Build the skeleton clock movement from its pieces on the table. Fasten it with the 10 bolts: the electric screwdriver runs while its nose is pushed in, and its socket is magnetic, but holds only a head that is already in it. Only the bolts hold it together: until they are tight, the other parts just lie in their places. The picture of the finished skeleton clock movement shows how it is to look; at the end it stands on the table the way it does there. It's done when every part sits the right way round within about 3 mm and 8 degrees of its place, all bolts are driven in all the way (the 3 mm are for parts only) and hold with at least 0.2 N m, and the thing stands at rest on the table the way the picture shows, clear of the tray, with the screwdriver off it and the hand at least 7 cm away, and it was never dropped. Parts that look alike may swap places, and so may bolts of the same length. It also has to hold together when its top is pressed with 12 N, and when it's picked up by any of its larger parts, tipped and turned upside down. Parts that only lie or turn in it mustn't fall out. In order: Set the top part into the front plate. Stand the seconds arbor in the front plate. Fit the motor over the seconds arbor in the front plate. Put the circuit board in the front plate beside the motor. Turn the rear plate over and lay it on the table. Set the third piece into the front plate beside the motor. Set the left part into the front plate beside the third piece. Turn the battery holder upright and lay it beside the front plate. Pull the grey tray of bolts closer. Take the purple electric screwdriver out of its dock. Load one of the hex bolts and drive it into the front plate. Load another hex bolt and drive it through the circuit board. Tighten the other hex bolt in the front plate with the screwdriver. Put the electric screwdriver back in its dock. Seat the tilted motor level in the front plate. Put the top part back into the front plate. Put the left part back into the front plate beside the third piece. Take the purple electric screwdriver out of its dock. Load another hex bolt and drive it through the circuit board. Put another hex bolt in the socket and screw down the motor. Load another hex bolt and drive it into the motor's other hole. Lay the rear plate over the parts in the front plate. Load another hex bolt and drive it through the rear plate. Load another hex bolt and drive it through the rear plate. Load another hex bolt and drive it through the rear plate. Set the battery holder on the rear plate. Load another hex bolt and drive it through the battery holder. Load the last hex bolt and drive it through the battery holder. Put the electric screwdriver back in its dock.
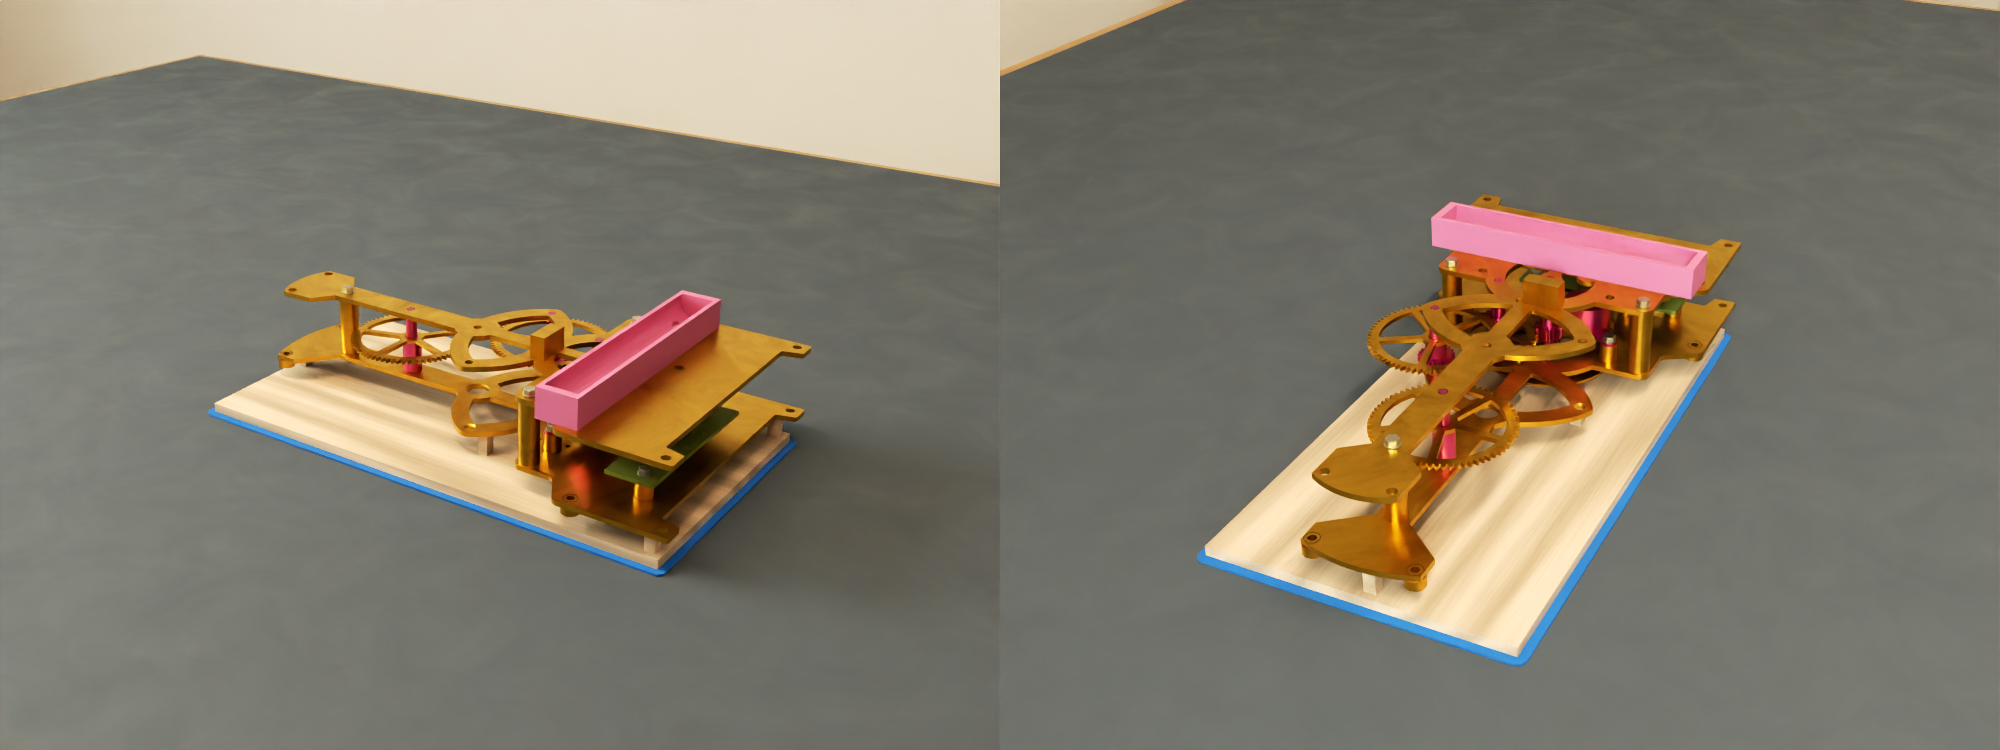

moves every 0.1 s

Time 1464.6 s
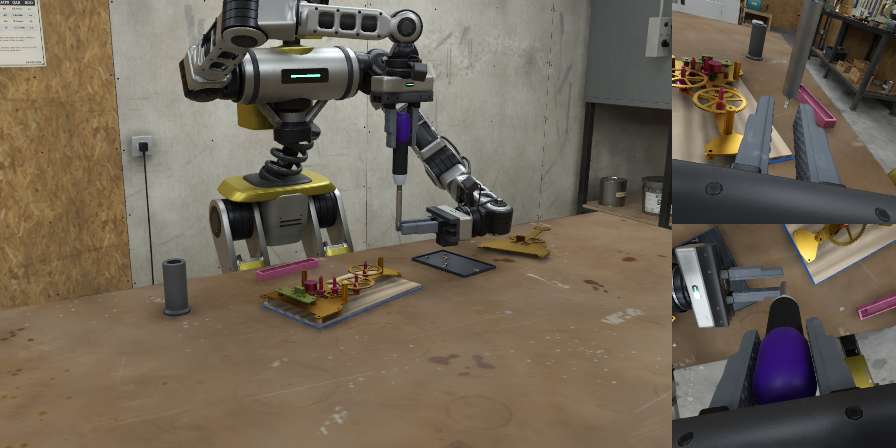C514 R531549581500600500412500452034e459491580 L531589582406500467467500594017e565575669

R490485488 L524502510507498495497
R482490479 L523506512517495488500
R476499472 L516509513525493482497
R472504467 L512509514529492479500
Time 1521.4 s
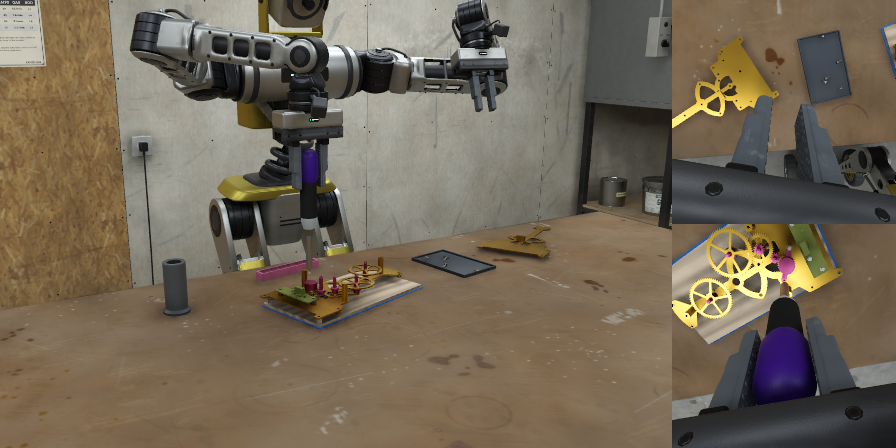C514 R488561543500600500412500452034e421499568 L579536624510590459403500476020e597523705

hold
hold
hold
R500500500
R500503500
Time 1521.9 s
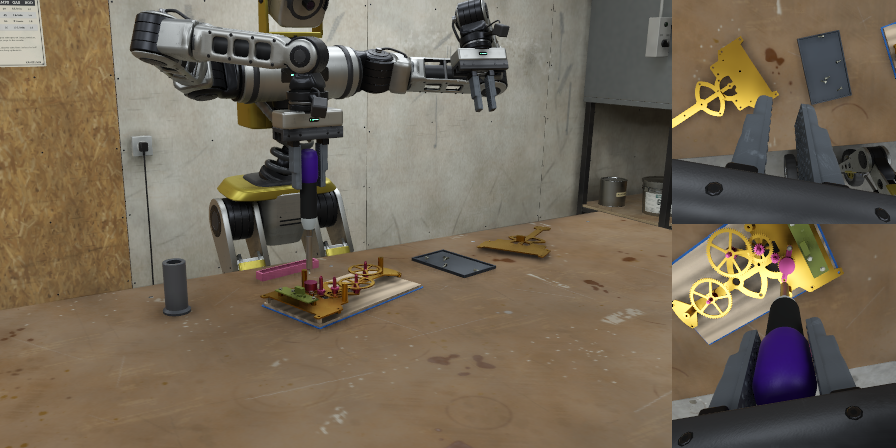C514 R488561543500600500412500452034e421499568 L579536624510590459403500476020e597523705

R500507499
R500507500
R500505500
R501504500e501498501
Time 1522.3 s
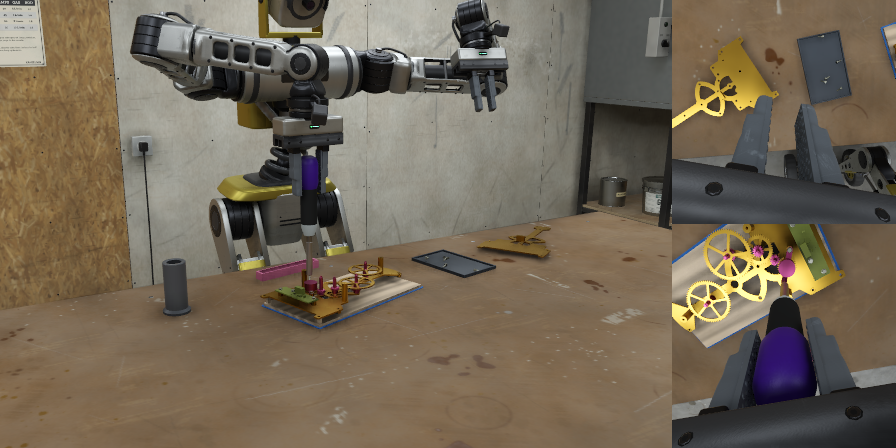C514 R488564543500600500412500452034e421500568 L579536624510590459403500476020e597523705

hold
R500501501
R500501501
R500503500
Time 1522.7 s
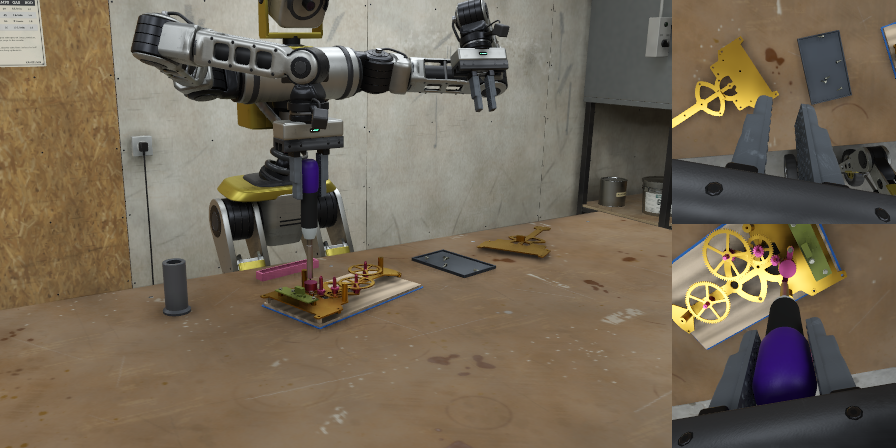C514 R489565543500600500412500452034e422500568 L579536624510590459403500476020e597523705

R500503499
hold
hold
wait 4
R500500501
